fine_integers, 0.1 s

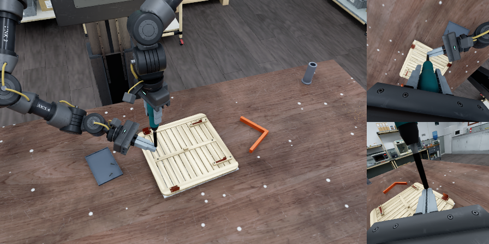R 536 33 154, 56 80 -23, 82 -58 0, 1. L 543 43 314, 0 -1 -100, -94 -34 0, 34. Base. Camera 1189 -86 1007, -63 22 -74, 32 95 1
53623,3262,15408,-18594,-9674,-14757,126,54284,4256,31396,25660,-17944,146,3438,0,0,0

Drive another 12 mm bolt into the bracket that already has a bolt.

53553,3252,15422,-18568,-9684,-14776,279,54166,4184,31479,21655,-22593,108,44,-1,-2,1
